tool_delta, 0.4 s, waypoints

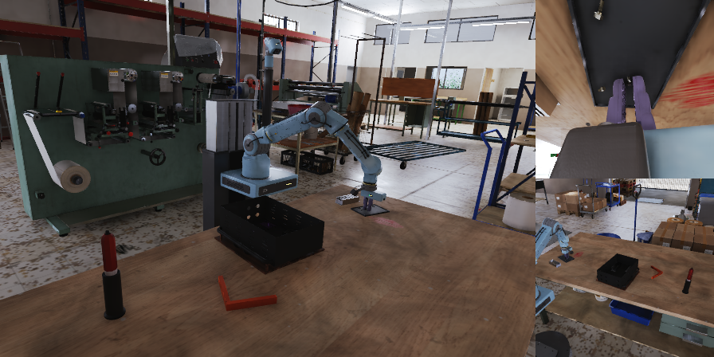R 473 541 1465, 0 100 0, 70 0 -72, 10. Base. Camera 559, 1 28 96, 100 -4 0

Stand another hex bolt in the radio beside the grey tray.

R500500502500500500497 B500500500
